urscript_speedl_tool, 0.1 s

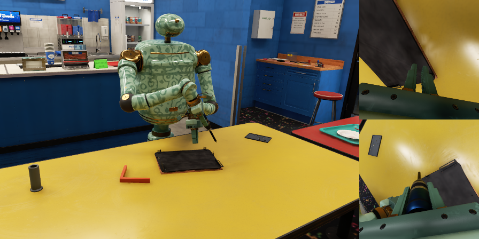R 145 452 1415, 48 85 22, -3 27 -96, 36. L 106 596 1501, 10 95 -31, 50 22 84, 12. Base. Camera 661, 1 30 95, 100 -3 0

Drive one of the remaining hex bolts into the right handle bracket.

speedl(in_tool([0.054, -0.036, 0.051, -0.51, -0.73, 0.32]), a=5) # right
rq_move(254) # right
speedl(in_tool([0.011, -0.168, 0.087, -0.29, -0.40, 0.91]), a=5) # left
rq_move(228) # left
set_base([0.000, 0.000, 0.00])
